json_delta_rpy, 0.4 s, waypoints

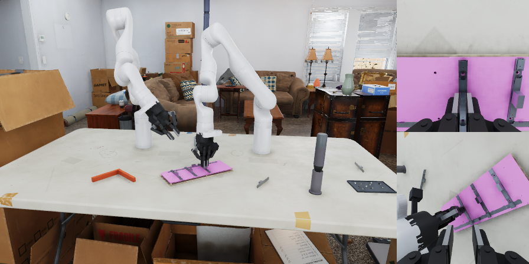R 422 -78 194, 0 62 -79, 0 -79 -62, 24. L 376 55 49, 0 0 -100, 60 -80 0, 7. Camera 1583 190 542, -95 -13 -28, -13 99 0

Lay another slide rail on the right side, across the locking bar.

{"left": {"position": {"x": 1.2, "y": 0.3, "z": -1.9}, "rotation": {"roll": 0.5, "pitch": 0.1, "yaw": 0.0}, "grip": 0.00}}
